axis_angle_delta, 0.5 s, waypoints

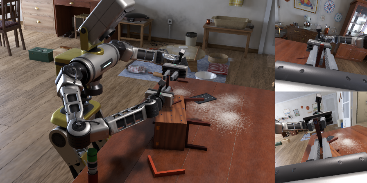R 409 -9 312, 0 100 0, 100 0 0, 9. L 409 12 357, 0 -100 0, -100 0 0, 22. Base. Camera 767 -1263 885, -33 85 -41, 93 38 2

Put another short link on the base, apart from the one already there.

right position: -0.2 -3.2 -0.9; rotation: -1.00 0.01 0.02 30.4; gripper: 0.0
left position: 0.1 9.0 -0.6; rotation: 1.00 0.00 0.00 28.4
base: 0.0 0.0 0.0
